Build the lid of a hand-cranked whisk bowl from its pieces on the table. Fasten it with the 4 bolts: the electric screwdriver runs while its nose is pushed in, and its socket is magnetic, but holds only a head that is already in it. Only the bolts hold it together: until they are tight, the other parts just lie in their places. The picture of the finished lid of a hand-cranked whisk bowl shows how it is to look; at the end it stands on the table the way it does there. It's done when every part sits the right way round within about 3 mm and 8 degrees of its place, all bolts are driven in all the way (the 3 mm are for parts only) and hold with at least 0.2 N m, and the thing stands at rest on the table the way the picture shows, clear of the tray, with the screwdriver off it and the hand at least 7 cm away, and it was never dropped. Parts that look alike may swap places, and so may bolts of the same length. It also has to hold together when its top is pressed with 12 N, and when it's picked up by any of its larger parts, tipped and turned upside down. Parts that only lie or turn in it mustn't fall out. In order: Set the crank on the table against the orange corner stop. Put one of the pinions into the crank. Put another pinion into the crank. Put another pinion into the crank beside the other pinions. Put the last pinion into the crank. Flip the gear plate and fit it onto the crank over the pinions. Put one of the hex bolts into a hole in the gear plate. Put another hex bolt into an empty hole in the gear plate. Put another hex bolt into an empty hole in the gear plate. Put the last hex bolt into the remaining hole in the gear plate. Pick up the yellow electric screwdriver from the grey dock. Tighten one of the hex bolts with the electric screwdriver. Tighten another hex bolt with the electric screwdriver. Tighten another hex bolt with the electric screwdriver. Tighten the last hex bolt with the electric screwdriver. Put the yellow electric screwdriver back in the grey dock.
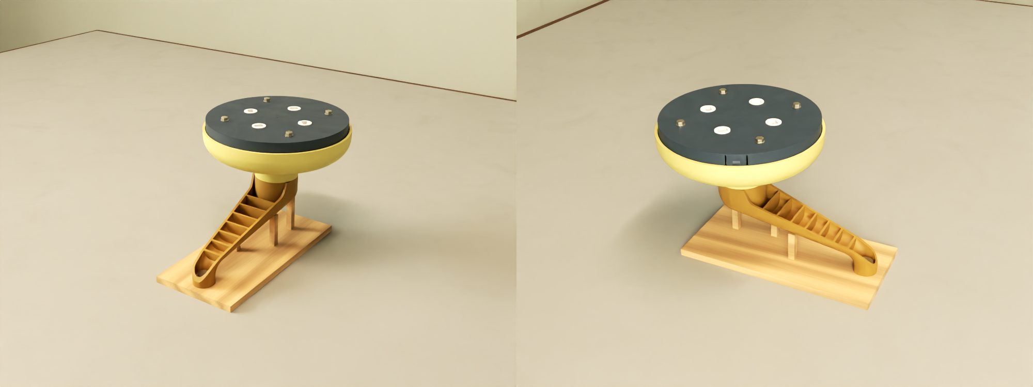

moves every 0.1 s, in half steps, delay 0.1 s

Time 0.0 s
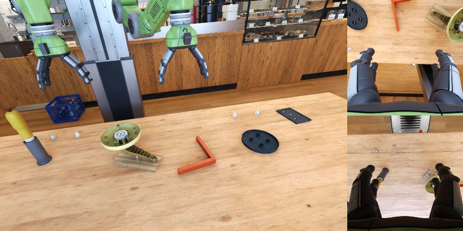C532 R401547386502600499599498514126t518426647i518574647m482574647r482426647e357510444 L508547380503600504401503486126t518574647i518426647m482426647r482574647e466507442

R499500502 L499498502
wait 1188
B499504500
B498513500
B496523500
B495533500
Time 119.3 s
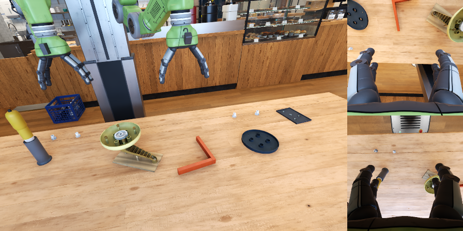C532 R403547387503600499599497514126t518426647i518574647m482574647r482426647e362510446 L510546380503600504401504486126t518574647i518426647m482426647r482574647e471507443

L512504505 B493541500
B492548500
B491553500
B491557500
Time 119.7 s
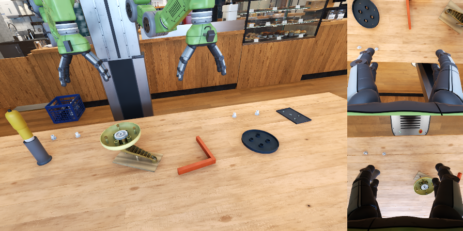C532 R422547393503600499599498514126t518426647i518574647m482574647r482426647e382510452 L529547387503600504401503486126t518574647i518426647m482426647r482574647e491508450

B491559500
B491559500
B491558500
B491555500
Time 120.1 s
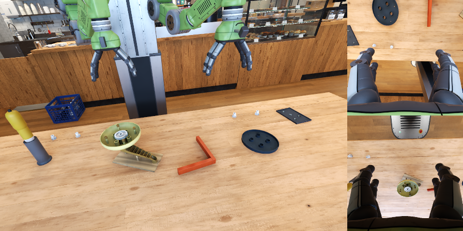C532 R443547400502600499599498514126t518426647i518574647m482574647r482426647e400510458 L551547394503600504401503486126t518574647i518426647m482426647r482574647e509508455

B492550500
B493543500
B494536500
B495527500
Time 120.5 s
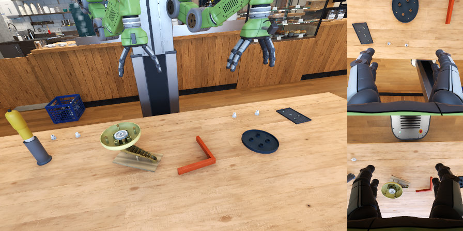C532 R468546408502600498599498514126t518426647i518574647m482574647r482426647e425510466 L575547401502600504401503486126t518574647i518426647m482426647r482574647e534507464

B497517500
B499507500
hold
hold
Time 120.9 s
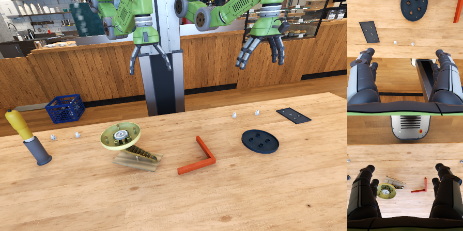C532 R473546410502600498599498514126t518426647i518574647m482574647r482426647e429510467 L581547403502600504401503486126t518574647i518426647m482426647r482574647e539507465

hold
hold
R505498503
hold
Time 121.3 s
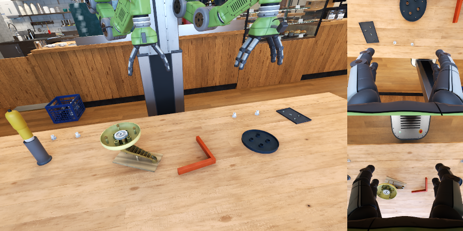C532 R472547409503600499599498514126t518426647i518574647m482574647r482426647e429510467 L579547403503600504401503486126t518574647i518426647m482426647r482574647e539508465

hold
hold
hold
hold
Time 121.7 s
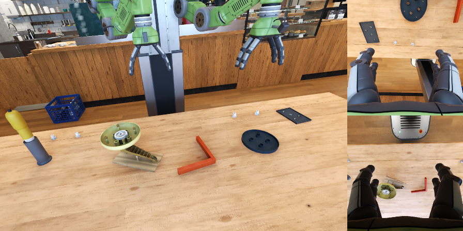C532 R473547409502600499599498514126t518426647i518574647m482574647r482426647e430510467 L580547403503600504401503486126t518574647i518426647m482426647r482574647e539508465

hold
hold
hold
hold
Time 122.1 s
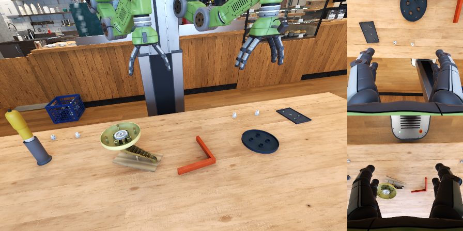C532 R473547409502600499599498514126t518426647i518574647m482574647r482426647e429510467 L580547403503600504401503486126t518574647i518426647m482426647r482574647e539508465

hold
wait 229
Rt500498499i500502499m500502499r500498499
Rt500491495i500509495m500509495r500491495
Rt500482488i500519489m500519489r500481489
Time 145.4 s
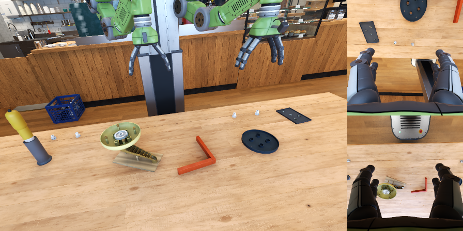C532 R473547409502600499599498514126t518425646i518575646m482575646r482425646e429510467 L580547403503600504401503486126t518574647i518426647m482426647r482574647e539508465

Rt500477484i500524485m500524485r500476485
Rt500481485i500521486m500521486r500479486
Rt500490491
hold
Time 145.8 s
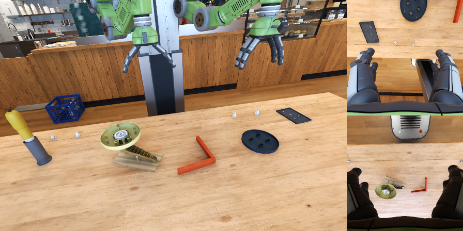C532 R473547409502600499599498514126t518400629i518599631m482599631r482401631e429510467 L580547403503600504401503486126t518574647i518426647m482426647r482574647e539508465

hold
hold
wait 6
R497502497500496500500 L501506504498500501500
R494506487500490500500 L505516505494502500500
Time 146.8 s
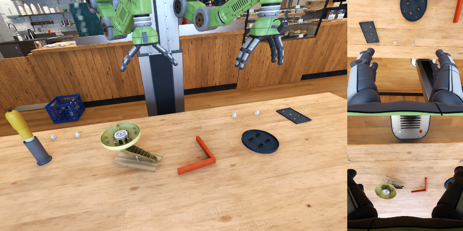C532 R473547409502600499599498515126t518399627i518602629m482602629r482398629e430510467 L580548403502600504401503486126t518574647i518426647m482426647r482574647e539508465

R488512472500480500500 L512536507488504501500
R483518459500470500500 L519554509484506500500t500499500i500501500m500501500r500499500
R476526444500458500500 L524570512480508501500e488560530
R473530433498450499500t500502501i500498501m500498501r500502501 L527580515475508501500t500498500i500502500m500502500r500498500
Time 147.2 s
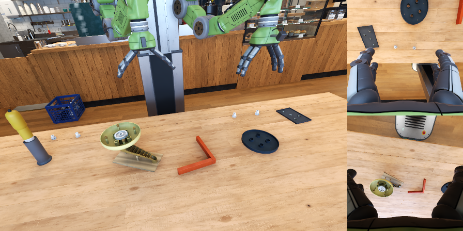C532 R470550402503600500595498532126t518399627i518602629m482602629r482398629e432510465 L583556404502600494401501490126t518573647i518427647m482427647r482573647e538516468

R472532427498448499500t500503502i500496503m500496503r500504503 L525574514477508500500t500497501i500503501m500503501r500497501
R471532425498446501500t500507505i500489508m500489508r500511508 L520560511481506499500t500488504i500519505m500519505r500481505
R469534425498446501500t500516510i500476514m500476514r500524514 L515548508485504498500t500476504i500536505m500536505r500464505
R467534426498446499500t500521512i500467516m500467516r500533516 L512536507487504497500t500469503i500547502m500547502r500453502
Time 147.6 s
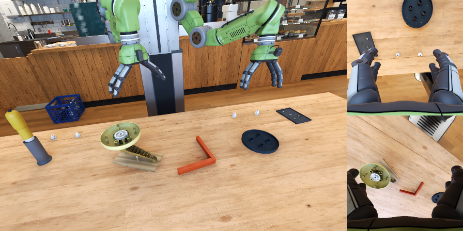C532 R465558385503600502574497567126t518404631i518595634m482595634r482405634e436513456 L588572405500598479400499495112t518565649i518437650m482437650r482563650e534527474

R467534426496446499500t500525511i500460513m500460513r500540513 L508528508489504499500t500472500i500542497m500542497r500458497
R467534426496446501500t500494498i500511493m500511493r500489493 L508526506491502498500t500477496i500533491m500533491r500467491
R468534428496446501500 L508526506491502498500t500507496i500481496m500481496r500519496
R471532431498448499500t500495502i500517495m500517495r500483495 L508526506491502498500t500505496i500478498m500478498r500522498
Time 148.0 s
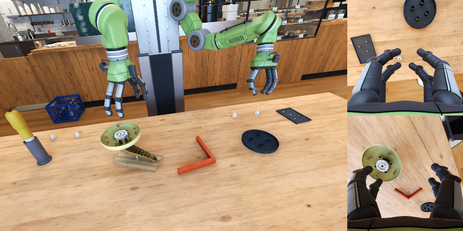C532 R458567367502600503537497593126t518414638i518580642m482580642r482420642e438513441 L590579406500596471400500498033t518532648i518483646m482483646r482517646e532531476

R474530437498454499500t500500502i500505498m500505498r500495498 L508526506491502498500t500509498i500475500m500475500r500525500
R478526444496460501500t500500501i500502499m500502499r500498499 L508526506491502496500t500494499i500498499m500498499r500502499
R485516461496470501500t500497497 L508526506491502496500t500495500i500503500m500503500r500497500
R490508478496482499500t500498498 L510526508491502498500t500499500i500502500m500502500r500498500
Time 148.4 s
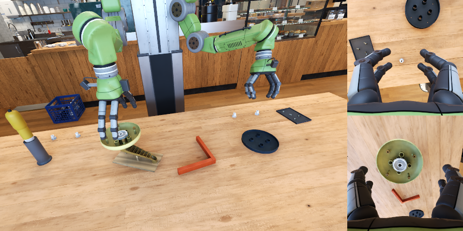C532 R453572355502600503507497600126t518413639i518587639m482587639r482413639e439513431 L592585406501594465400501500057t518536647i518464647m482464647r482536647e530533478

R495502491498492499500 L510526508491502498500t500497500i500505500m500505500r500495500
R498500499 L508526508491502498500t500493500i500507500m500507500r500493500
L508526506493502498500t500488500i500512500m500512500r500488500
R499500502498500501500 L508526506493502498500t500488500i500512500m500512500r500488500
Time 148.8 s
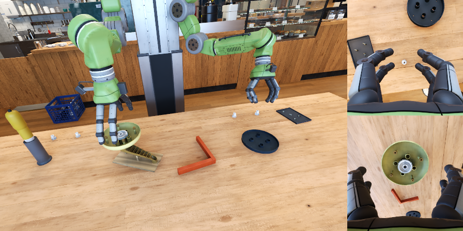C532 R453573353502600502504497600126t518412638i518588638m482588638r482412638e438513430 L594590407501591459400502502043t518529647i518471647m482471647r482529647e529535478

L505526505493502498500t500498499i500504499m500504499r500496499
L503528503t500488496i500518494m500518494r500482494
L499520502t500476490i500534484m500534484r500466484
Lt500466484i500544474m500544474r500456474
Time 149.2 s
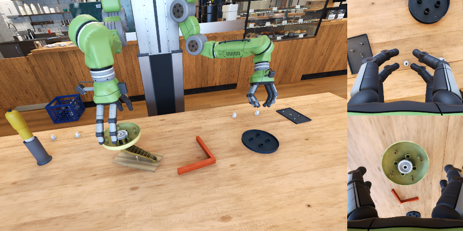C532 R453573353502600502503498600126t518412638i518588638m482588638r482412638e438513431 L595596407501590457400503502007t518513643i518491641m482491641r482509641e529536479

Lt500476488i500531481m500531481r500469481
Lt500511506i500482509m500486507r500515507
Lt500512506i500482509
Lm500486506r500514506
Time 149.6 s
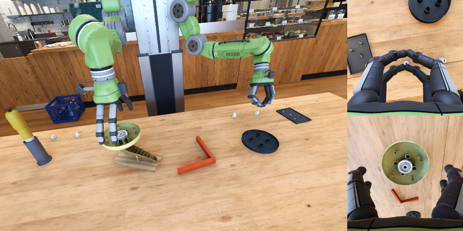C532 R453573353502600502503498600126t518412638i518588638m482588638r482412638e438513431 L595596407502590457400503502010t518514645i518489644m482488644r482512644e528536479

hold
hold
hold
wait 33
R498504501
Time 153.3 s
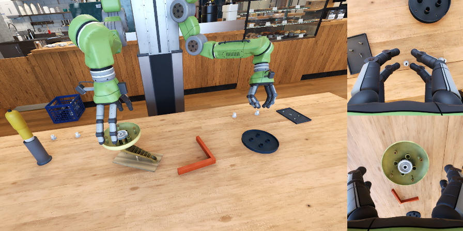C532 R453573353502600502504498600126t518412638i518588638m482588638r482412638e438513431 L595596407502590457400503502023t518520647i518481647m482481647r482519647e528536479

R496512501
R494520502
R494528502
R497532503
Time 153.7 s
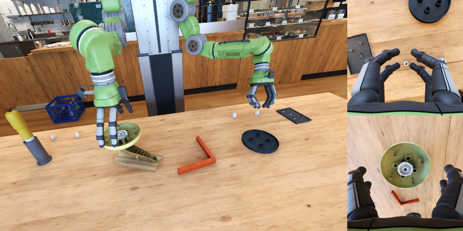C532 R452577353502600502503498600126t518412638i518588638m482588638r482412638e438515431 L595596407502590457400503502023t518520647i518481647m482481647r482519646e528536479

R497530503
R499522502
R499516502
R498508501
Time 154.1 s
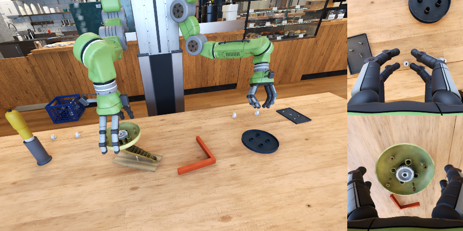C532 R452583353502600502503498600126t518412638i518588638m482588638r482412638e438517431 L595596407502590457400503502023t518520647i518481647m482481647r482519646e528536479

hold
hold
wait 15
Rt500506504i500495504m500495504r500505504
Ri500489507m500489507r500511507
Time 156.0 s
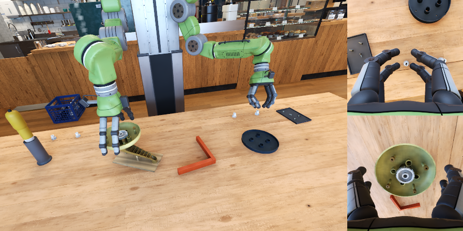C532 R452583353502600502504498600126t518413639i518588638m482588638r482412638e438517431 L595596407502590457400503502023t518520647i518481647m482481647r482519646e528536479

Rt500506504i500494504m500494504r500506504
Rt500504502i500493504m500493504r500507504
Rt500503502i500496502m500496502
Rt500503502
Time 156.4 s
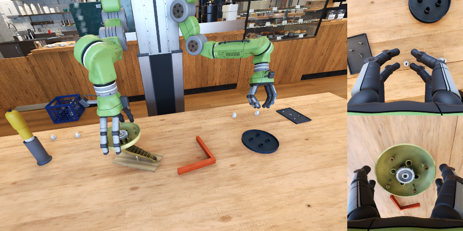C532 R452583353502600502504498600126t518420643i518580644m482580644r482420644e438517431 L595596407502590457400503502023t518520647i518481647m482481647r482519646e528536479

hold
Ri500493503m500493503r500507503
Rt500506502i500486505m500486505r500514505
Rt500513504i500477507m500477507r500523507
